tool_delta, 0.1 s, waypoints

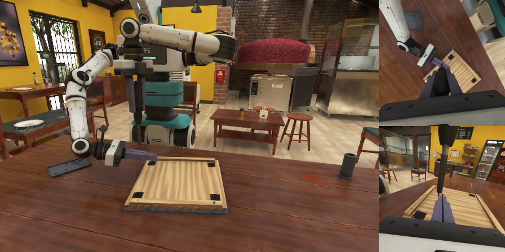R -134 363 721, 97 19 14, 14 0 -99, 2. L -186 172 726, 0 100 0, 63 0 77, 30. Base. Camera 440, 0 31 95, 100 -1 0

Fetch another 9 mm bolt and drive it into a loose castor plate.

R500500500500500500499 L500500499500500500470
